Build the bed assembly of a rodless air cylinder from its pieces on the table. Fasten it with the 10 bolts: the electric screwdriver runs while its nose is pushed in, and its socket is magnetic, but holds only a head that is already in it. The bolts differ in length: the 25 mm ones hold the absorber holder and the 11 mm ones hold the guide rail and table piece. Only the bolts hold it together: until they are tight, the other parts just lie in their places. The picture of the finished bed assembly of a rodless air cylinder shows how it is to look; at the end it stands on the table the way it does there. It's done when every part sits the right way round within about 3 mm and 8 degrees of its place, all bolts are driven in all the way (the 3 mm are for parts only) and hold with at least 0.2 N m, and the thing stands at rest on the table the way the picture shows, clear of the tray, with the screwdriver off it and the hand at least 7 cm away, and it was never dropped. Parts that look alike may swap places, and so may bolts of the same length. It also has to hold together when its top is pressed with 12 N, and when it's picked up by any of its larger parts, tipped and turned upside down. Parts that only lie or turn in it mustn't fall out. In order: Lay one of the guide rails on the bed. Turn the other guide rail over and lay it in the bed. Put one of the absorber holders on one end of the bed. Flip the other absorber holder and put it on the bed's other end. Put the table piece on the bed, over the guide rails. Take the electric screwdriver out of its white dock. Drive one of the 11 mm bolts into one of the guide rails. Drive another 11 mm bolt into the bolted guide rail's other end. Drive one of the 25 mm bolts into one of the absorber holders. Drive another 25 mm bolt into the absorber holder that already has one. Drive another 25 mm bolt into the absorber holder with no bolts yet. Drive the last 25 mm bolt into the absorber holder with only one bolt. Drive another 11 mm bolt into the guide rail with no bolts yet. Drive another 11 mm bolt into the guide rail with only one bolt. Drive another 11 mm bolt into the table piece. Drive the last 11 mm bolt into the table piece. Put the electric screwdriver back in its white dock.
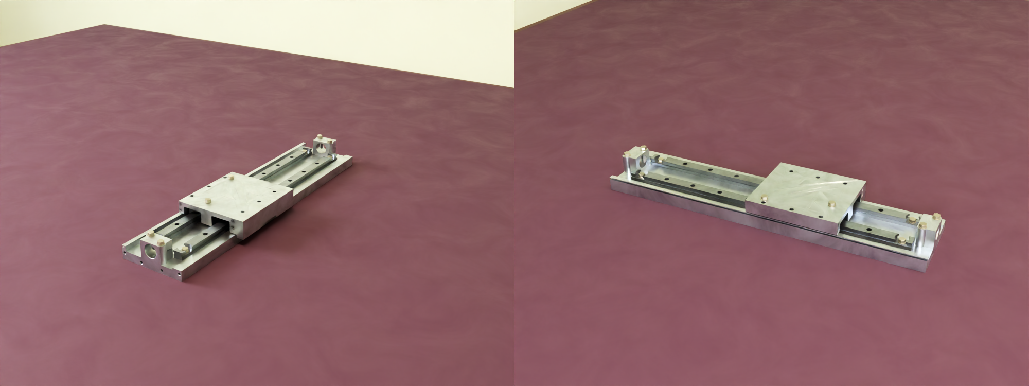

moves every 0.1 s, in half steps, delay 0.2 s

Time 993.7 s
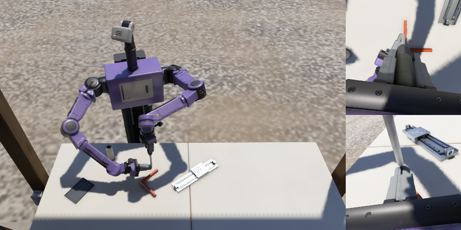C544 R460853503592529526527500404002e351788521 L460815503501600499555499417029e526750554

L500502500500504500500
L500500500500508500500
L500500500500510500500
L500500500500512500500
hold
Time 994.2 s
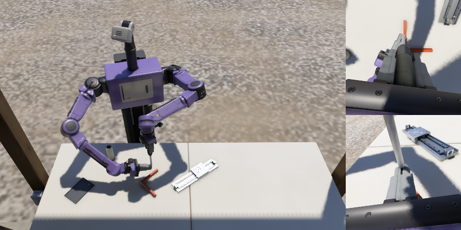C544 R460853503592529526527501404002e351788521 L460815503501600499553499415029e526750554

hold
hold
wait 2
R501498501500500497500
hold
hold
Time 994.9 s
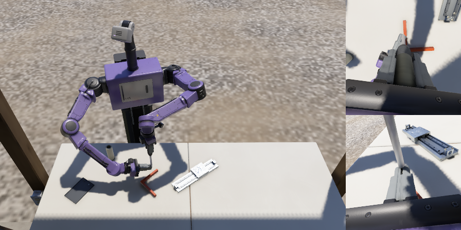C544 R460853503592529526527501404002e351788521 L460815503501600499549499413029e526750554

R499498501500500500500
hold
hold
hold
hold
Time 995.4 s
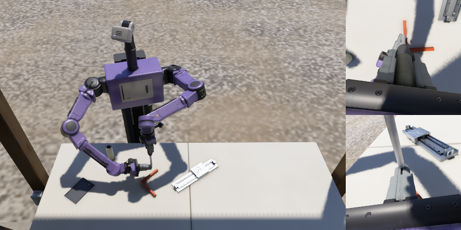C544 R460853504592529526527500404002e351788521 L460815503501600499549499413029e526750554

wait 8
R500500500500500500514
R500500500500500500507
hold
hold
hold
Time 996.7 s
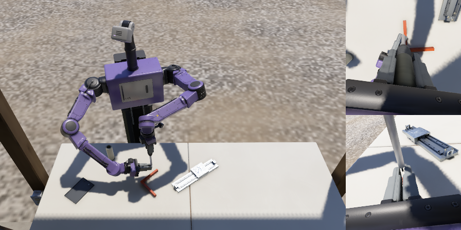C544 R460853503592529526527500404008e351788521 L460816503501600499549499413029e526751554

R487496499
R470492493
R439492487504502510500 L508494497
R414494485509502523500 L517488491
R391500485514506542500 L541492479
R378506486518508558500 L566500465
